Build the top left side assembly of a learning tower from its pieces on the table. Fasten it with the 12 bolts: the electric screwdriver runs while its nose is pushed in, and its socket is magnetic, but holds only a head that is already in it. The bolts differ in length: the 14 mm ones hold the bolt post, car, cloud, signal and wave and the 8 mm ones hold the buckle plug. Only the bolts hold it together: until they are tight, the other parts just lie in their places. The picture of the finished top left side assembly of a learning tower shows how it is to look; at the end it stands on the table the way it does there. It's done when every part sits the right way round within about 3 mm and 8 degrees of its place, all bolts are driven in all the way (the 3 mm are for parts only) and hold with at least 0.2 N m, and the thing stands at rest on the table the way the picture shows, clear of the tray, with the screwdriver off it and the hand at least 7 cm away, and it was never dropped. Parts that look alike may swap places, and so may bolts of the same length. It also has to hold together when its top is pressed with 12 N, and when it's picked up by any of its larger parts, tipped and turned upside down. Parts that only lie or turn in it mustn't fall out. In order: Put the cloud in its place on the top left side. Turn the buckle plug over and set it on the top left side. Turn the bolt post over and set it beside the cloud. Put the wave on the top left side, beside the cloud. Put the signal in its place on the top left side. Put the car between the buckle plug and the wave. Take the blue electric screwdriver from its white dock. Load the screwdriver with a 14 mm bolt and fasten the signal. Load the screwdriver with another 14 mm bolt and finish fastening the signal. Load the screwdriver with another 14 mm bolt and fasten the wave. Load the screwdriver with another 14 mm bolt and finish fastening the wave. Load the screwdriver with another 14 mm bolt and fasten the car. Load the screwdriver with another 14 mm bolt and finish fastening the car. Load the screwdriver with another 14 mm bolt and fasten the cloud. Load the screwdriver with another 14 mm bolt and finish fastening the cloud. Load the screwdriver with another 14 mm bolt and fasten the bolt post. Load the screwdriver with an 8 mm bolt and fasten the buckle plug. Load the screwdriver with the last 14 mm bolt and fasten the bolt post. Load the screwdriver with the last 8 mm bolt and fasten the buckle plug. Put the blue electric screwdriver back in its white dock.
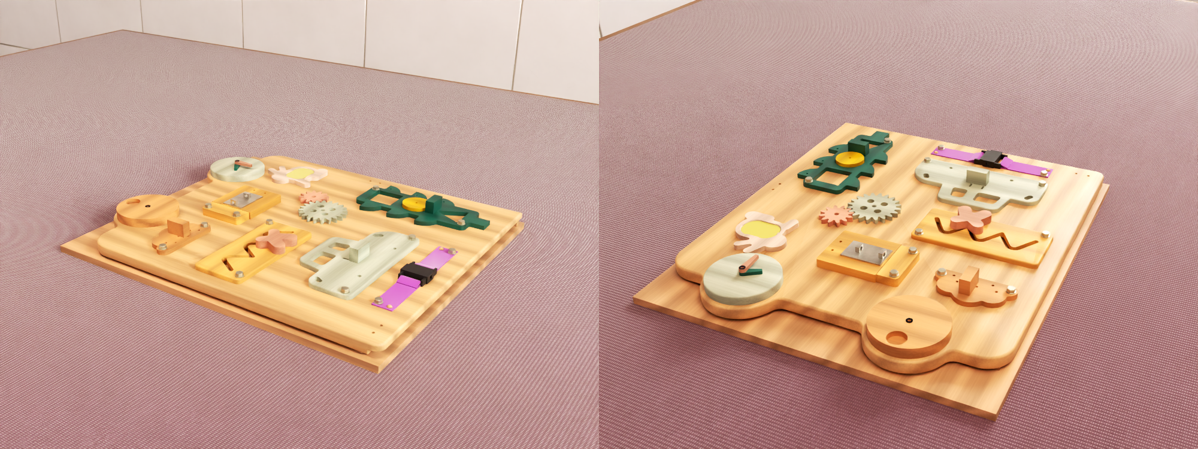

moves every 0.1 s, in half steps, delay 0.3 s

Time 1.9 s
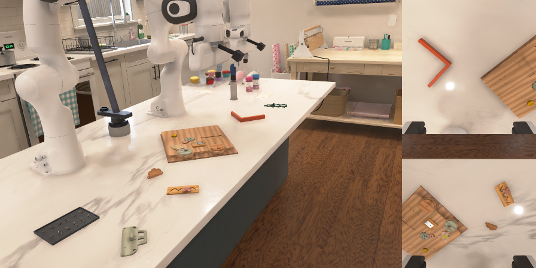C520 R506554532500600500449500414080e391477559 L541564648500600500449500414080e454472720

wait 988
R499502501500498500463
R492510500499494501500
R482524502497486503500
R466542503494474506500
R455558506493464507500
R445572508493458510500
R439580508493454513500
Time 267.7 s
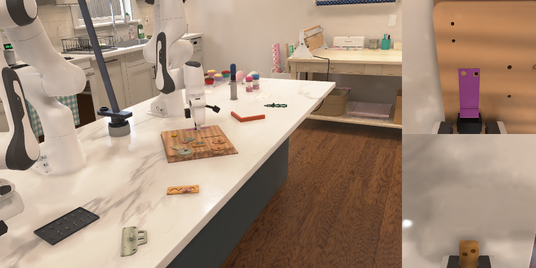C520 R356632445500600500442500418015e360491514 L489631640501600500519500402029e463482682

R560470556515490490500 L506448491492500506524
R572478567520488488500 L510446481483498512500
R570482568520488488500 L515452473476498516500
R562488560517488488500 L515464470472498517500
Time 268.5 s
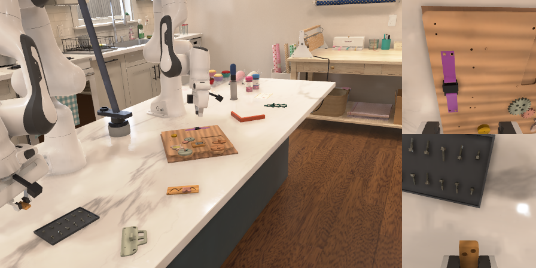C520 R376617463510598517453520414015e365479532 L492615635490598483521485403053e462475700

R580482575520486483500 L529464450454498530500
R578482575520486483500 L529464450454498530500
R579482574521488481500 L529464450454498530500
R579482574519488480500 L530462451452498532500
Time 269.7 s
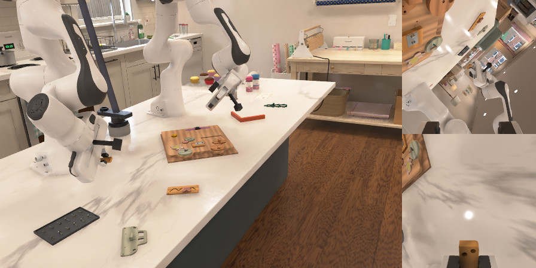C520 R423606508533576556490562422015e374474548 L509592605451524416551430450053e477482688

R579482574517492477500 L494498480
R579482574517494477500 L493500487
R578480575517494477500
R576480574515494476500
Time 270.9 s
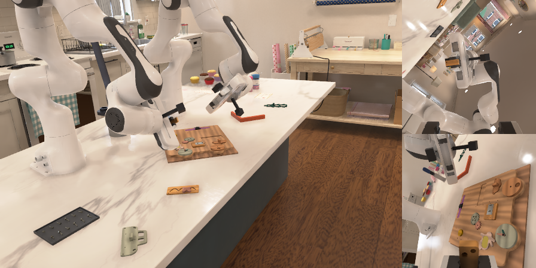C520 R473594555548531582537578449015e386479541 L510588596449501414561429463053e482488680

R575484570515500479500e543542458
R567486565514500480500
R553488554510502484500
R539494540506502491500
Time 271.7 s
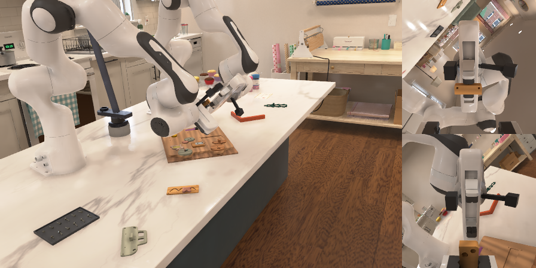C520 R501587583551501586561571464015e403492529 L510588596449501414561429463053e482488680

R500500500
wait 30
L499500499
L497500494
L494500489
L488500480499498501500
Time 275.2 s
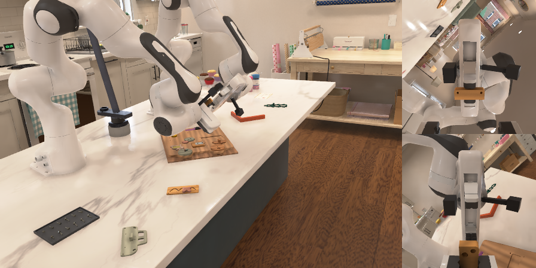C520 R502587585551500586560571464015e404493529 L510588596449501414561429463053e482488680

L483498472
L480498469
L483498469
L484500473
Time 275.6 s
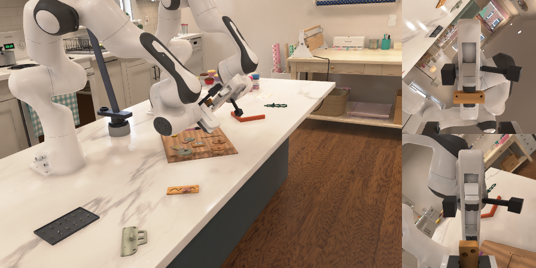C520 R502587585551500586560571464015e404493529 L508588593449500414561430464053e481488679

L484500476
L488500483
L493500487
hold
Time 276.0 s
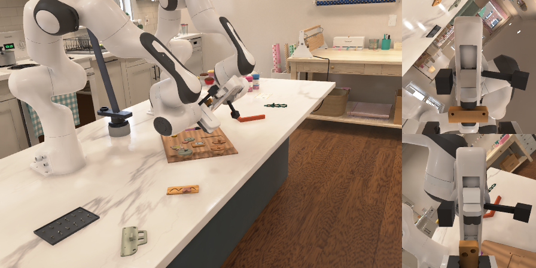C520 R502587585551500586560571464015e404493529 L504588587449500414561430464053e480489678

L499498496
L501498499500500500478
hold
L500500500
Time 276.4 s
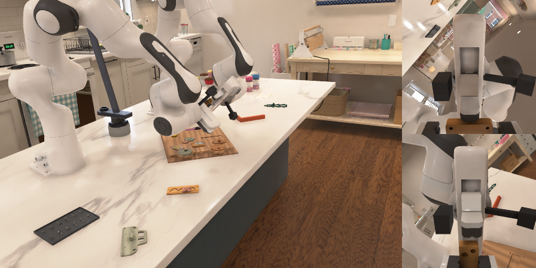C520 R502587585551500586560571464015e404493529 L502588584450500414561430464053e479489677

L500500500
hold
hold
hold
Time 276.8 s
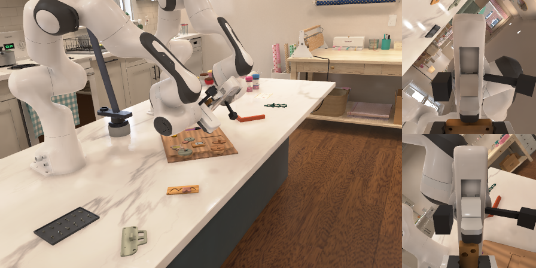C520 R502587585551500586560571464015e404493529 L502587584450500414562430464042e479489677

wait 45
R500500500500500500514
R500500500500500500513
hold
hold
hold
hold
hold
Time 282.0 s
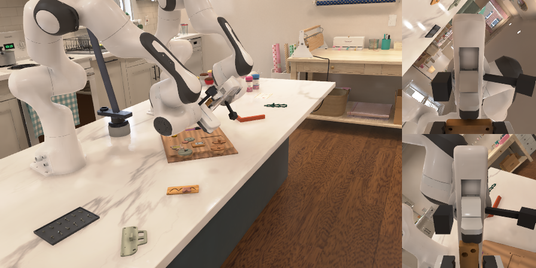C520 R502587585551500586561571464028e404493529 L503587584450500414561430464042e479489677

hold
R499500499
R497500494
R493500487 L501500501
R487500476 L504500507
R480502464499500499500 L506502514501500499500
R471502450 L509504520504500496500
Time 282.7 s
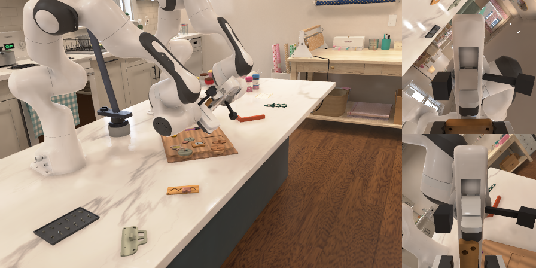C520 R502587584551500586560571464028e403493529 L503587584449500414561430464042e479489677

R468506438493500499511 L509508520510500493500
R469510434482498496500 L507516518521500487500
R475516434469496495500 L499528513532500481500
R479524435457494492500 L493534507541500475500
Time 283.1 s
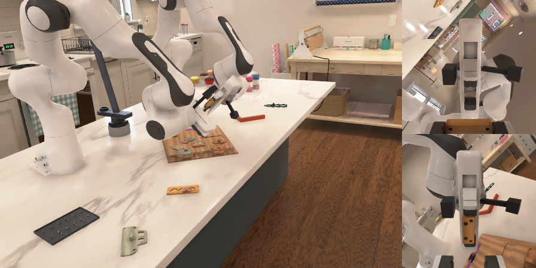C520 R497588575551501586561570463028e400491528 L504588587450503414560429463042e479488678

R485530438449492492500 L489540503546502470500
R489532442446490492500 L490540502548502468500
R491532441445488494500 L490538502549500470500e460492498
R492530439445486494500 L490538502550500468500
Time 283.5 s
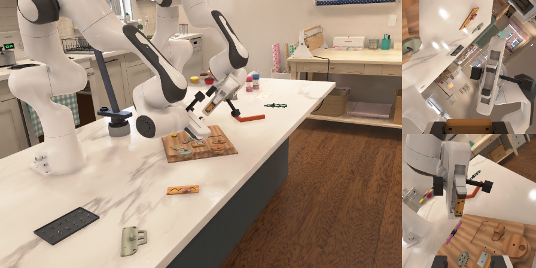C520 R491592561549520585565556449039e395487531 L504594590452530418550432446042e476485681

R491530438445484494500 L489538500549500467500
R489530439446482495500 L489538503548502468500
R489530439446480498500 L489538503548502468500
R491530438446476498500 L492536503548502468500
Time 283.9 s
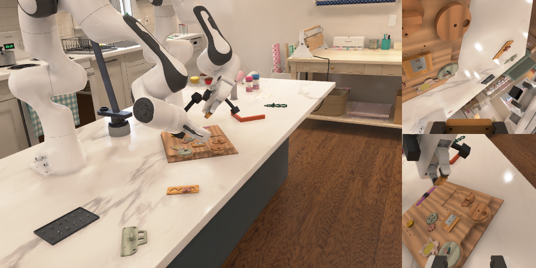C520 R489598548544549575573529438039e394484536 L502603591461567436535447423042e468483681

R491532438448474499500 L489538503548502468500
R489532437449474504500 L489538503546502470500
R489530437451472505500 L489538503542502471500e447528460
R489528437452470506500 L494538503536502474500
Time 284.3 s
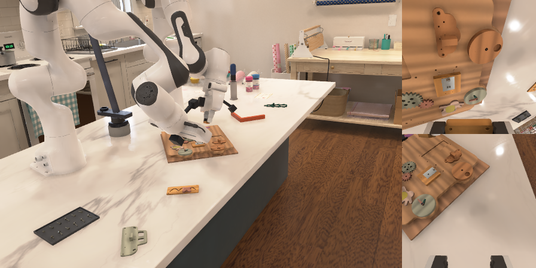C520 R486605534535574558583504445039e394483538 L500610592478591465525471408042e462485677

R489528439453468508500 L494538503529502481500
R489528439453468511500 L497536503517502488500
R491530441455468512500 L497530503508502494500
R491530444459468513500 L499520501
